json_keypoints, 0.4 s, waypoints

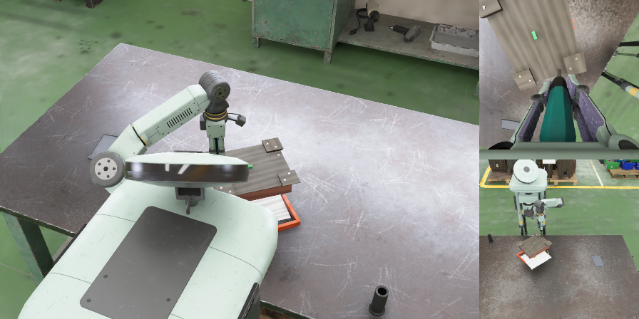R 570 137 317, 1 0 -100, -94 -35 -1, 27. Base. Camera -529 -409 1448, 67 29 -69, 39 -92 -1
{"arm": {"points": [569.5, 136.3, 436.7, 592.2, 145.0, 316.9, 548.6, 128.5, 316.5]}, "base": [0.0, 0.0, 0.000]}

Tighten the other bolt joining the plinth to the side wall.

{"arm": {"points": [567.4, 137.1, 438.2, 577.3, 131.6, 318.3, 559.8, 141.4, 318.1]}, "base": [-0.1, 0.0, 0.000]}
